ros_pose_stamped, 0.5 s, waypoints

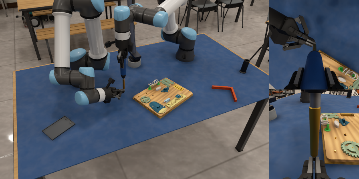R 362 -243 83, -32 88 -36, 94 35 0, 2. L 357 -220 276, 0 0 -100, -79 62 0, 32. Camera 1337 -579 925, -71 31 -63, 40 92 1
right_pose: {position: {x: 0.3624, y: -0.2426, z: 0.0825}, orientation: {x: -0.469, y: -0.677, z: -0.325, w: 0.465}}
right_gripper: {position: 0.0018}
left_pose: {position: {x: 0.3565, y: -0.2198, z: 0.2755}, orientation: {x: 0.438, y: -0.899, z: -0.001, w: 0.002}}
left_gripper: {position: 0.0322}

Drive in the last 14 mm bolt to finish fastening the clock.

right_pose: {position: {x: 0.3624, y: -0.2425, z: 0.0826}, orientation: {x: -0.469, y: -0.674, z: -0.325, w: 0.469}}
right_gripper: {position: 0.0160}
left_pose: {position: {x: 0.3575, y: -0.2202, z: 0.2762}, orientation: {x: 0.438, y: -0.899, z: -0.001, w: 0.002}}
left_gripper: {position: 0.0000}
